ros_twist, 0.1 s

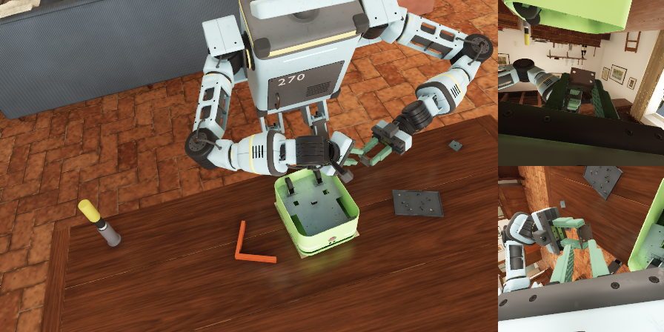R 466 25 1028, -23 73 -64, 30 -57 -76, 24. L 450 75 988, 38 -91 -16, 92 37 9, 36. Base. Camera 1095 -323 1862, -64 5 -77, 23 97 -13

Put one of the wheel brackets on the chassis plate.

right_twist: {linear: {x: 0.000, y: 0.000, z: 0.000}, angular: {x: 0.00, y: 0.00, z: 0.00}}
right_gripper: {position: 0.021}
left_twist: {linear: {x: 0.000, y: 0.000, z: 0.000}, angular: {x: 0.00, y: 0.00, z: 0.00}}
left_gripper: {position: 0.000}
cmd_vel: {linear: {x: 0.000, y: 0.000}, angular: {z: 0.00}}
